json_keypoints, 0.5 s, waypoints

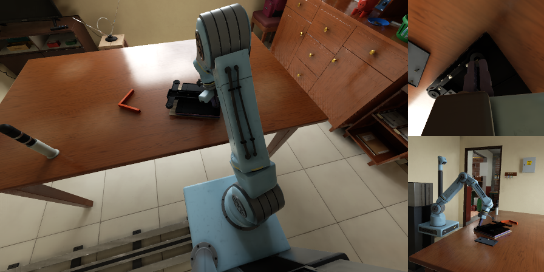R 529 -18 69, -24 -21 -95, -64 76 -1, 6. Base. Camera 7 168 622, 52 -13 -84, -24 -97 0
{"arm": {"points": [557.3, 6.9, 183.1, 537.3, -28.3, 69.4, 520.6, -8.4, 69.2]}, "base": [0.0, 0.0, 0.000]}

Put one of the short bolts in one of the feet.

{"arm": {"points": [557.3, 6.9, 181.0, 541.9, -33.7, 67.4, 516.0, -3.0, 67.0]}, "base": [0.0, 0.1, 0.000]}
